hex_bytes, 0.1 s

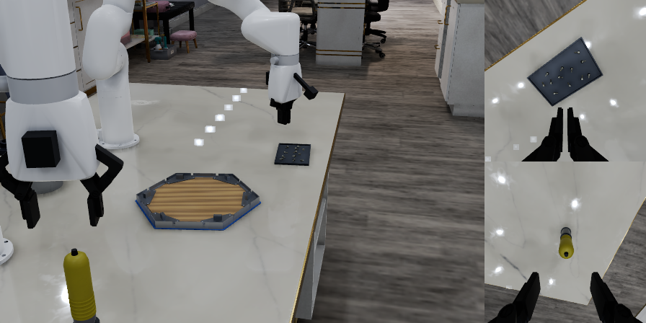R -231 329 625, 0 100 0, 100 0 5, 70. L 110 505 1515, 0 100 0, -69 0 -73, 6. Camera 620, -1 39 92, 100 2 0

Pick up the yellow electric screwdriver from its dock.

80080080D80080080070B800800800800800800E91
